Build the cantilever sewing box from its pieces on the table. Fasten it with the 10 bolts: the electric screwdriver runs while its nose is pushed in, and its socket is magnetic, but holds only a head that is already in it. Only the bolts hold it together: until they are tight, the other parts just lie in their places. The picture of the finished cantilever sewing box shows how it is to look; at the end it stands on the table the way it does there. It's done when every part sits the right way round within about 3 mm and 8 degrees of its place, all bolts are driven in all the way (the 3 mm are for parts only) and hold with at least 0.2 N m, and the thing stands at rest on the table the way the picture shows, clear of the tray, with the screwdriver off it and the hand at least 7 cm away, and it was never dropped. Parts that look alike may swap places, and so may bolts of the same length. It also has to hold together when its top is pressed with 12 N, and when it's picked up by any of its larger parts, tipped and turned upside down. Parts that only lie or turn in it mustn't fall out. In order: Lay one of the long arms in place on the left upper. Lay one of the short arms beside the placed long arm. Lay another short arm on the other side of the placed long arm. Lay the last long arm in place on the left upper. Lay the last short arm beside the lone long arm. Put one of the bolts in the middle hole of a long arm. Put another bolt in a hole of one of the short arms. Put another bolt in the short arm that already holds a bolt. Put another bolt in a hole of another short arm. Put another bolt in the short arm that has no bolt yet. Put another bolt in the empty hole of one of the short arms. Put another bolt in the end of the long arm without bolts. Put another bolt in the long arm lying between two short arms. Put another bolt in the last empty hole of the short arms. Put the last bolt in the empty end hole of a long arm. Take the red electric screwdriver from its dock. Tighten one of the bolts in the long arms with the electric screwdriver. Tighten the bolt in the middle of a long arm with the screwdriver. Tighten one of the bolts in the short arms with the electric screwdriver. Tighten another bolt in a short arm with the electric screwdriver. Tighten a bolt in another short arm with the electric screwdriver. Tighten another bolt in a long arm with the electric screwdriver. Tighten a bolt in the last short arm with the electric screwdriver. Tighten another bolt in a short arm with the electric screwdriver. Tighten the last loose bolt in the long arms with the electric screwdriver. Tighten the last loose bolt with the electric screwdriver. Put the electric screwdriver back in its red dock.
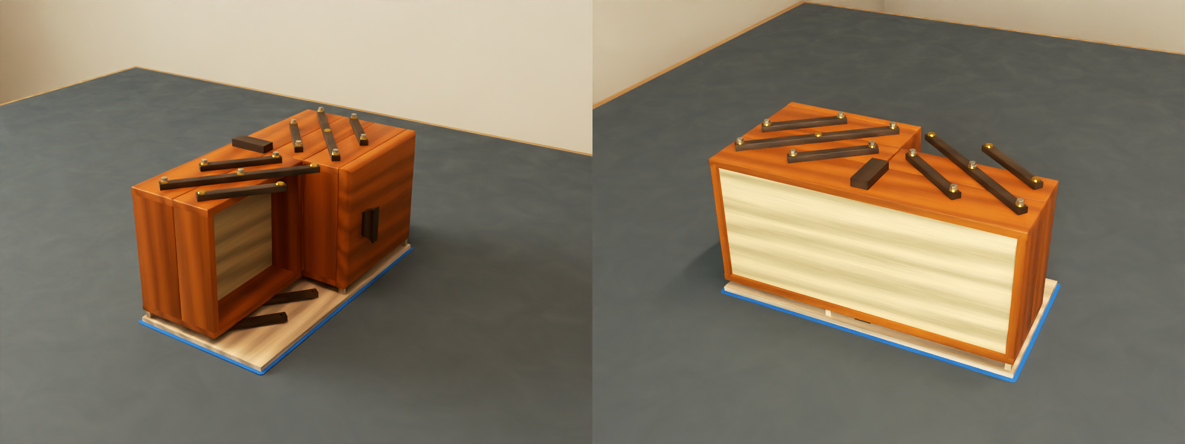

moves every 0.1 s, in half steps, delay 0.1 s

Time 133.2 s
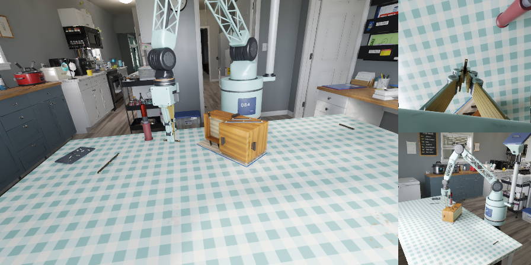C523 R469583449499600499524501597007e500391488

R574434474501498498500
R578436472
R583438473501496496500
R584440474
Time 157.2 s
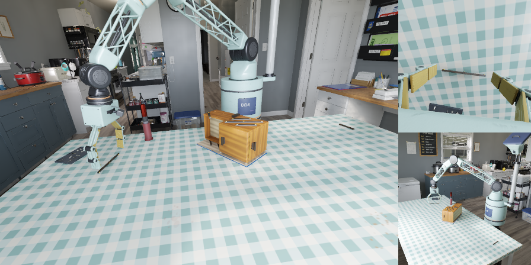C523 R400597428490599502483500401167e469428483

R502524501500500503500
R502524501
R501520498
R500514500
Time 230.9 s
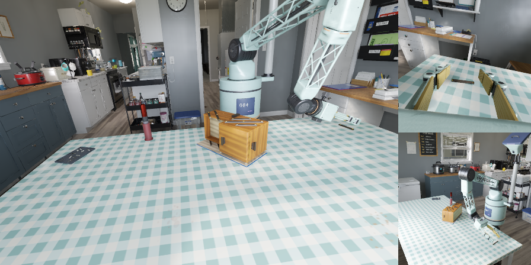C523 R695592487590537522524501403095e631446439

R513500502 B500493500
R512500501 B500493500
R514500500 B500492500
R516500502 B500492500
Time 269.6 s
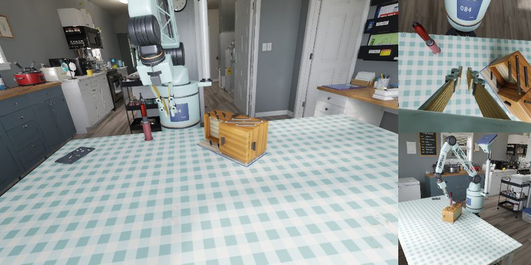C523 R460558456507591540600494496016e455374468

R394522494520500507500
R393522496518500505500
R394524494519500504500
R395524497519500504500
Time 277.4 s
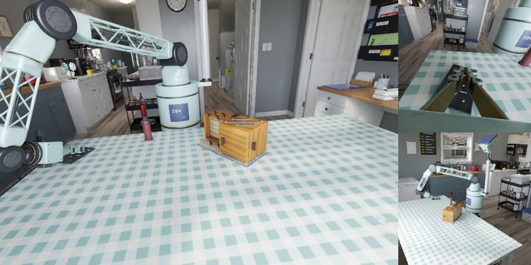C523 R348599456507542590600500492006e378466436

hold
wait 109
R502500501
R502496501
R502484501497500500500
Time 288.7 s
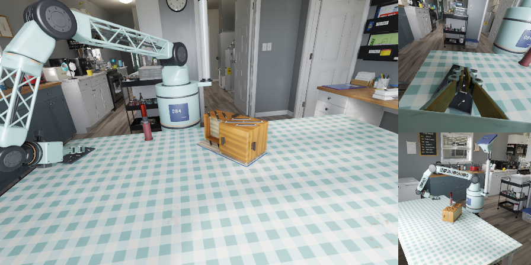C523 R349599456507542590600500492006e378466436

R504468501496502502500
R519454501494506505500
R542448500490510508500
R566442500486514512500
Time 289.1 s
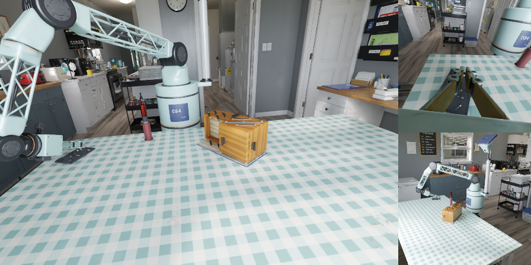C523 R353590456508547588599504489006e381452438

R582446502482516515500
R592452501482518515500
R599454501481520513500
R601458503481522513500
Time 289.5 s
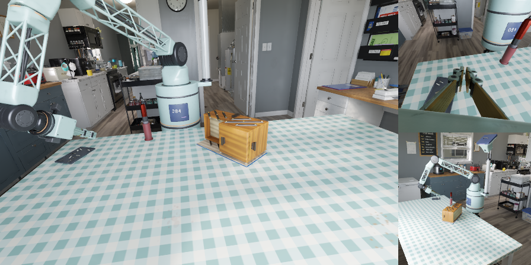C523 R376578457511561579596515475006e393428443

R601462503481522513500
R600466500481522513500
R602466501481522513500
R603466504479522512500
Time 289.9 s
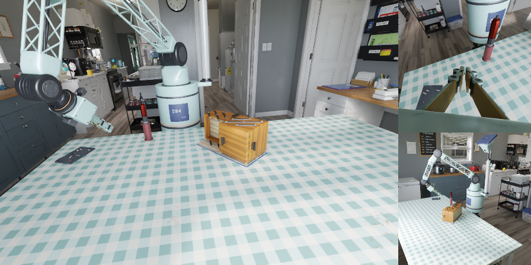C523 R398570458512573568589523460006e408406449

R603468504479522512500
R603470504481522513500
R604472502482522512500
R604472502480520511500
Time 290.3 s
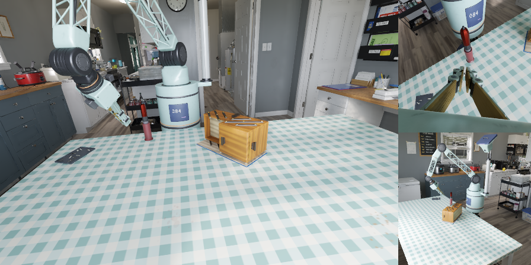C523 R417565458510582556580526447006e425388458

R604472502479520512500
R604472502481520513500
R604474502482520512500
R605474503480520511500
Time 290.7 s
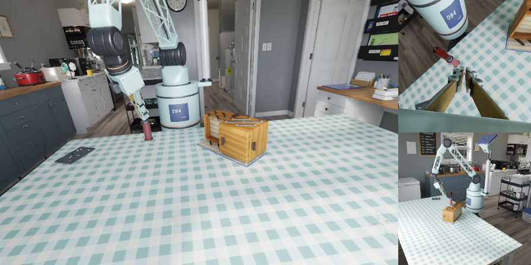C523 R440559459506590543569527433006e444374469

R604476502480520511500
R604478502482520512500
R601480503483518510500
R600480504483518510500
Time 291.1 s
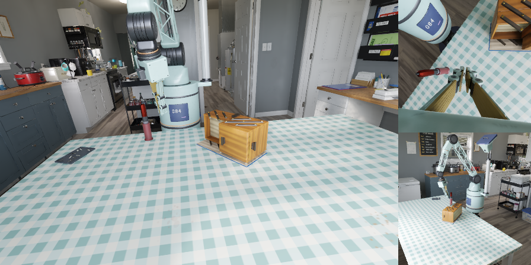C523 R465554460498596527554524420006e463364481

R595484504483516510500
R592488501484516508500
R588488503484516508500
R587488502484514508500
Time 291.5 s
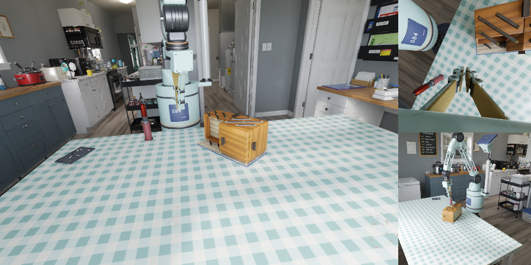C523 R482551461490598517544519412006e481359491

R588490503485514507500
R585494504487514508500
R584496503486514510500
R587498502486514510500
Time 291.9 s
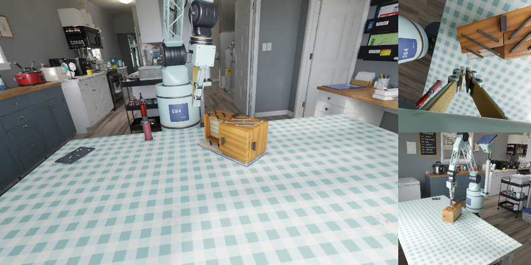C523 R503549461481598506531511406006e497358498

R587502502487514508500
R587508502487514508500
R582520502487512508500
R564530503489508505500
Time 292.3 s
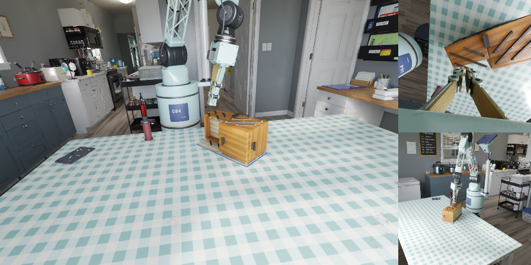C523 R520551462473596499522505403006e514361502

R536536501494504501500
R512532501498502499500
R500522500
R499512502
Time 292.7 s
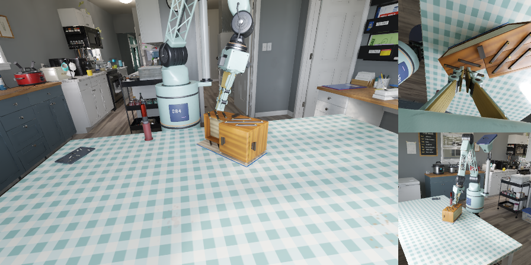C523 R524558462471596497519503402006e522366498

hold
hold
hold
hold
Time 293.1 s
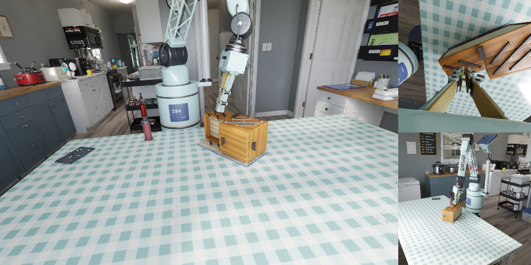C523 R524558462472596497520502402006e522366498

hold
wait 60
R500500500497500500500
R500500500496500502500
hold
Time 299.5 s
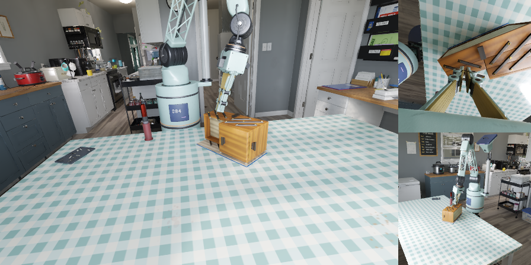C523 R524558462472596496520501402006e522366498

hold
hold
hold
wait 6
R500504500
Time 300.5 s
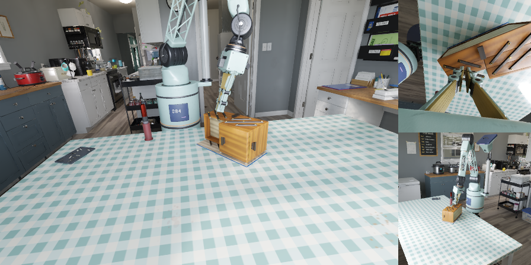C523 R524558462471596495520501402006e523366499

R500510500
R500514500
hold
hold
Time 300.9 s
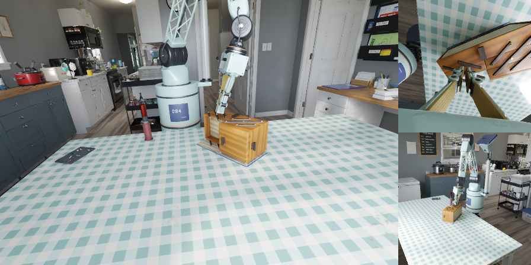C523 R524560462471596495520501402006e524368497

hold
R500500500
hold
hold
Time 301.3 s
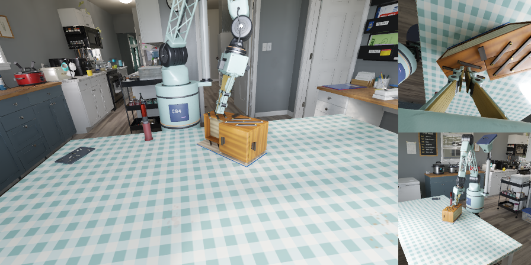C523 R524560462471596495520501402006e524368497

hold
R500502500
R500504500
R500504500
R500504500
hold
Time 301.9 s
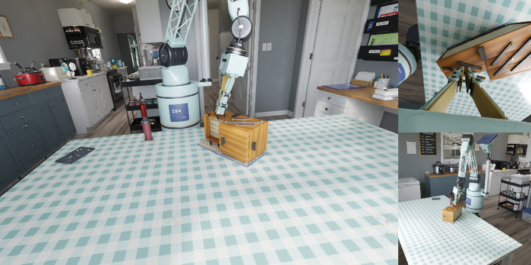C523 R524561462471596495520501402006e524368497

R500502500500500500507
hold
hold
hold
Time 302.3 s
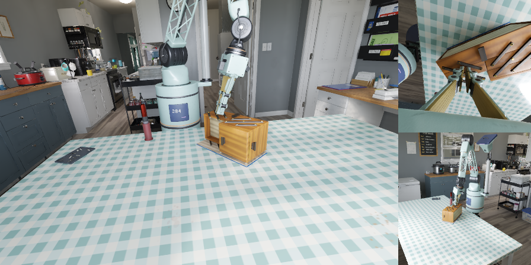C523 R524561462471596495520501402013e525368496

hold
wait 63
R501496498
R500492500
R497484500
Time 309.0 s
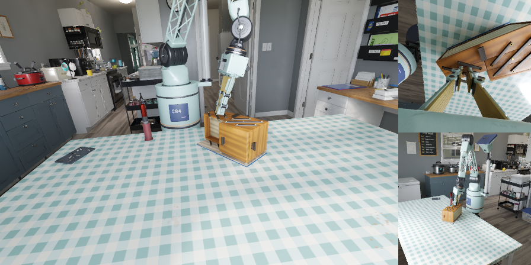C523 R524560462471596495520501402013e524368497

R494474498
R480468498502500497500
R452468498504498491500
R427476495506496487500
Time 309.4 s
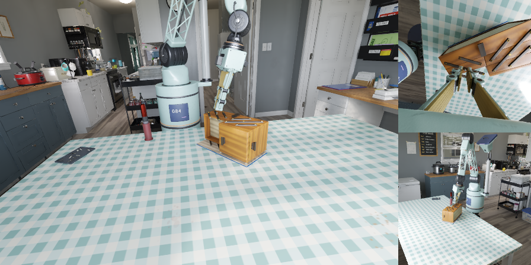C523 R517553462476597496521502402013e515362500

R420486495508496486500
R420494495508496486500
R420496495506496487500
R423500495506496487500
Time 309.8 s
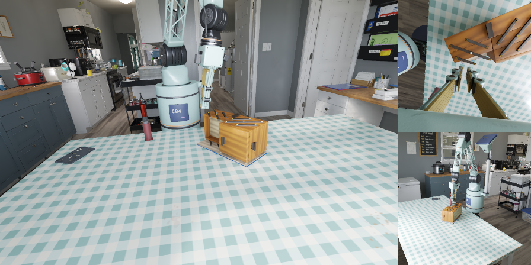C523 R502552461487599501524504403013e496357498

R426502494506496487500
R426504494506496487500
R427504495505496489500
R426506494507494490500
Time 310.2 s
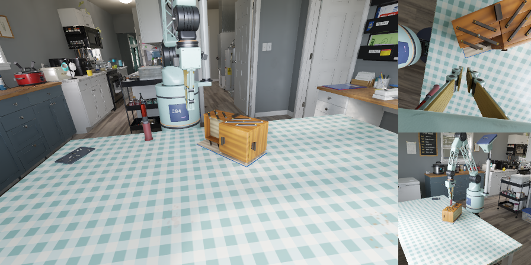C523 R485553459498600505527505404013e479357494

R425508496507494490500
R423510495505496489500
R423510497506496487500
R422512499508494489500
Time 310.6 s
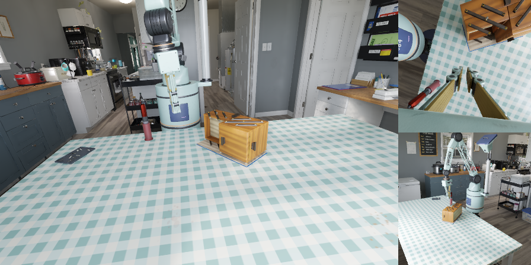C523 R469555458509599510531507405013e462359488

R420514495508494489500
R420512495508496489500
R415514496508494489500
R411518494508494489500
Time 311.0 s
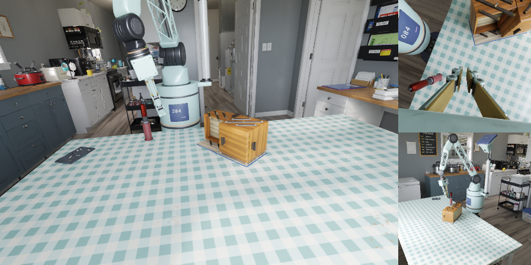C523 R451557457520597516536508407013e443364482

R406518495508494486500
R401520494509494484500
R397522493512494484500
R396524491512494484500
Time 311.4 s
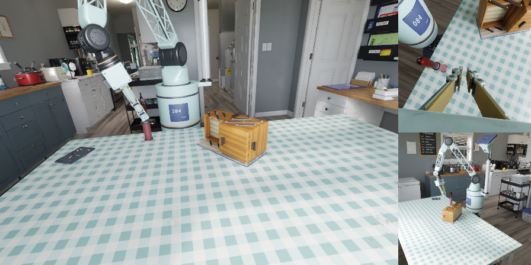C523 R429561455533591523541508409013e419374476

R397524493509494484500
R397524493509492484500
R397524493510492485500
R397526493512494484500
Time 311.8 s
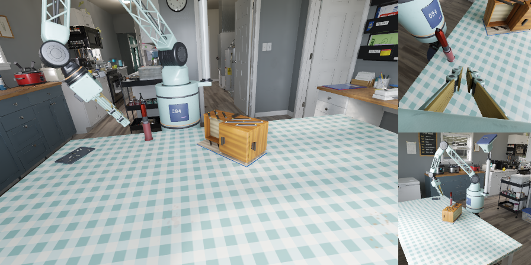C523 R406566454545584531547508412013e397389471

R399528497512494484500
R400528496510492482500
R401528494510492482500
R398530492510492482500
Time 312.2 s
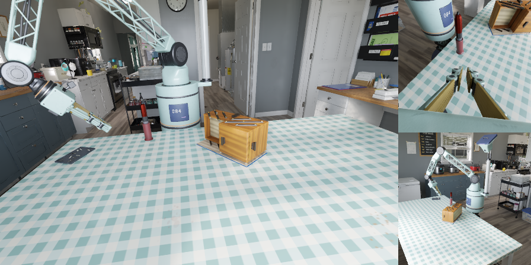C523 R381572452557572540552506415013e376409467

R400532493510494482500
R401532494512492484500
R403534493512492484500
R406536490510492482500
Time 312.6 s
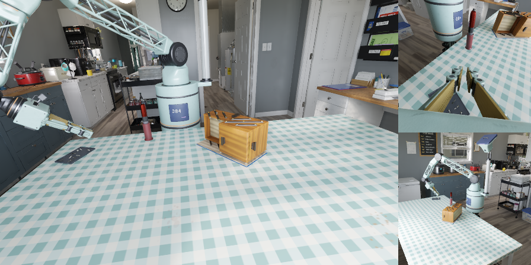C523 R361578451564562547556504418013e359433465

R410536493510494482500
R417538493509494484500
R423540495509494484500
R432544496510494485500
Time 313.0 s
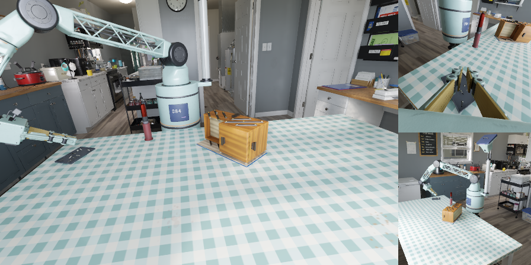C523 R342585449569550552560501420013e347462464

R443554497509494487500
R465552497506494492500
R487538498
R500522497503498500500
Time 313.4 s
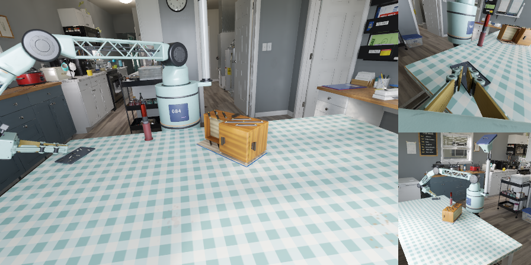C523 R333595449571543556562499421013e342485464

hold
hold
hold
hold
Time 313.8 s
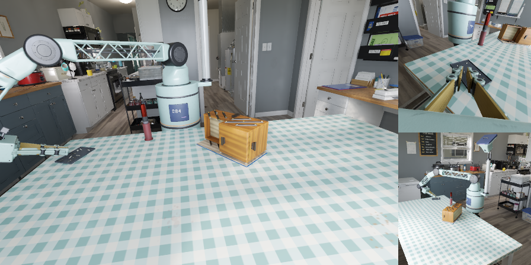C523 R333596449571542556562500422013e342487463

hold
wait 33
R502500501
R504502505500502500500
R509504509
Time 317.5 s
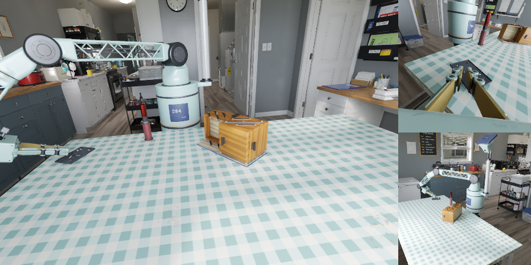C523 R334596449571542556562500421013e342486463

R510504510499502502500
R511504508499502502500
R509504509
R508506506
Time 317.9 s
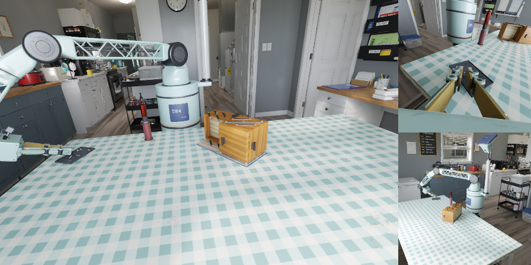C523 R336597451572543555561500421013e342483464

R508504506
R505502503
R503502502
R502506501
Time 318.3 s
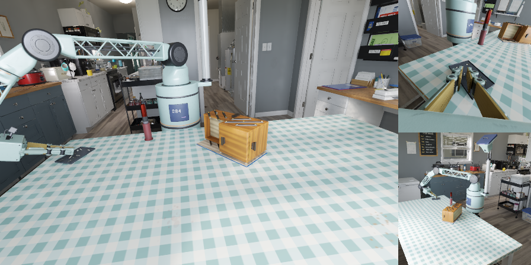C523 R337598452572543555561500421013e342482464

R500508500
hold
hold
R500504500500500500486
